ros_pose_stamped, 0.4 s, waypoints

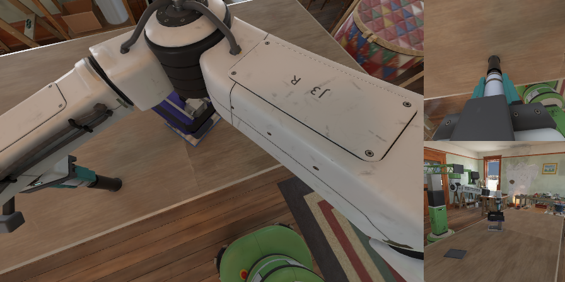R 662 477 151, 0 0 -100, 1 -100 0, 36. Base. Head -20 68. Camera 495 176 557, 34 -13 -93, -34 -94 0
pose: {position: {x: 0.6620, y: 0.4768, z: 0.1507}, orientation: {x: 1.000, y: 0.003, z: -0.002, w: 0.000}}
gripper: {position: 0.0359}
base: {forward: 0.0000, left: 0.0000, turn_left: 0.000}
head: {pan: -0.350, tilt: 1.195}

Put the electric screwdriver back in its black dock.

pose: {position: {x: 0.6620, y: 0.4770, z: 0.1509}, orientation: {x: 1.000, y: 0.001, z: -0.001, w: 0.001}}
gripper: {position: 0.0639}
base: {forward: -0.0001, left: 0.0004, turn_left: 0.000}
head: {pan: -0.352, tilt: 1.194}
